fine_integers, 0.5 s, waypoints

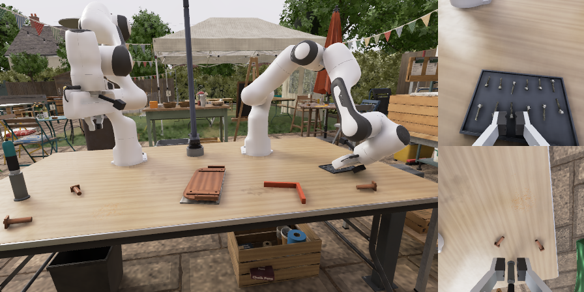R 520 -329 271, 0 0 -100, 96 -28 0, 15. L 420 640 24, -74 -21 -64, -27 96 0, 11. Camera 1301 -38 380, -96 13 -25, 14 99 -3
51952,-32925,27119,25115,18852,46,1476,42000,64048,2388,3047,-22503,1457,1100

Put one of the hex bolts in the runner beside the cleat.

51950,-32913,27125,25111,18855,43,1475,41481,63905,1999,3039,-22521,1463,0
